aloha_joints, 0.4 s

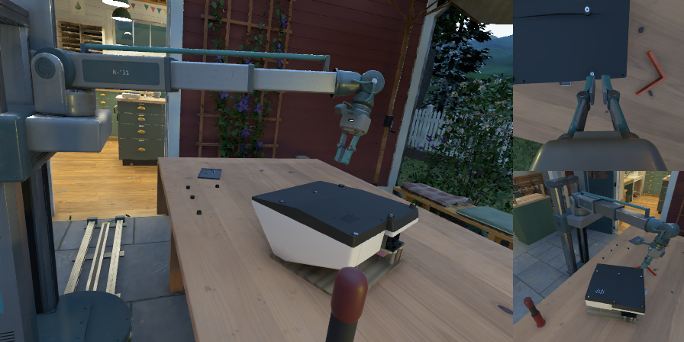R joints 21 93 215 219 -13 -106 -45, 819 -341 986, -29 -12 -95, -38 92 0, 11. Torso joints 668. Base. Camera 263 -1073 1163, 35 90 -26, 94 -34 10
[0.358, 1.620, 0.215, 0.219, -0.228, -1.853, -0.788, 0.12, 0.668, 0.000, 0.000, 0.000]

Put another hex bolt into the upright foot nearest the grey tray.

[0.292, 1.606, 0.189, 0.193, -0.130, -1.921, -0.413, 0.12, 0.668, 0.000, 0.000, 0.000]
